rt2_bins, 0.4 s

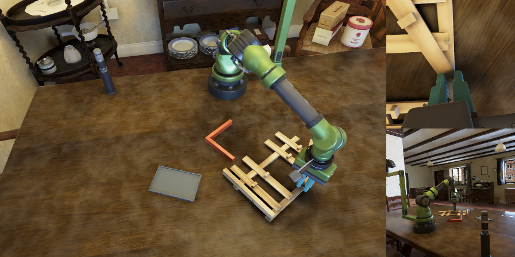R 524 118 791, 0 0 -100, 78 63 0, 12. Camera 884 -242 1508, -66 6 -74, 14 99 -4

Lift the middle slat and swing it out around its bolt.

0 128 128 128 128 128 128 255
